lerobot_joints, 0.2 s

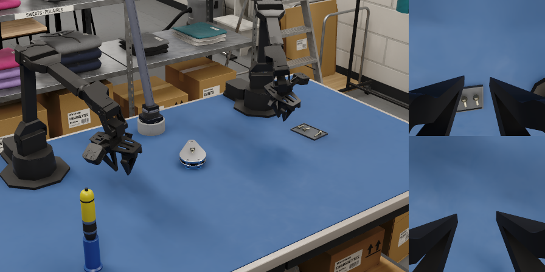R joints 14 7 98 10 77 -103, 418 -342 139, -8 16 -98, 91 41 -1, 40. L joints 30 3 115 -8 77 -57, 320 350 90, -15 25 -96, -99 -2 15, 26. Camera 1790 -1032 1016, -73 52 -45, 58 82 1
{"right_j1.pos": 14.2, "right_j2.pos": 7.1, "right_j3.pos": 98.0, "right_j4.pos": 10.5, "right_j5.pos": 77.3, "right_j6.pos": -102.5, "right_grip.pos": 61, "left_j1.pos": 30.4, "left_j2.pos": 2.5, "left_j3.pos": 115.4, "left_j4.pos": -8.2, "left_j5.pos": 77.4, "left_j6.pos": -56.6, "left_grip.pos": 40}

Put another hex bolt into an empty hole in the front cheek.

{"right_j1.pos": 14.2, "right_j2.pos": 7.1, "right_j3.pos": 98.0, "right_j4.pos": 10.5, "right_j5.pos": 77.3, "right_j6.pos": -102.5, "right_grip.pos": 61, "left_j1.pos": 27.5, "left_j2.pos": 1.7, "left_j3.pos": 119.0, "left_j4.pos": -15.5, "left_j5.pos": 76.2, "left_j6.pos": -53.0, "left_grip.pos": 40}
